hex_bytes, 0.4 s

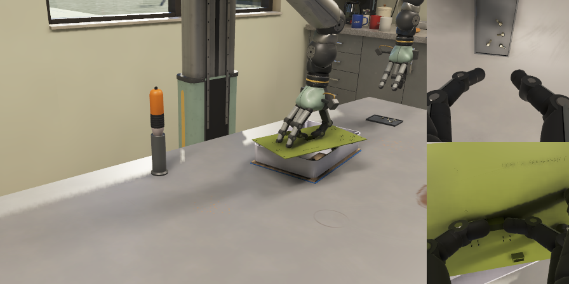R 262 414 1125, -8 100 -6, -90 -9 -42, 13, tips 0 -17 129, 23 78 145, 0 13 131, -23 78 145. L 680 371 1585, 0 100 0, 66 0 75, 29, tips 0 24 145, 23 -103 129, 0 -22 146, -23 -102 129. Base. Camera 514, 0 35 94, 100 -1 0

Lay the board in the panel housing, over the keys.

7185CB7D97B08313E0FF9800800800800800800800800800800800800800800800800800800C4D800800800800800800800800800800800800800800800
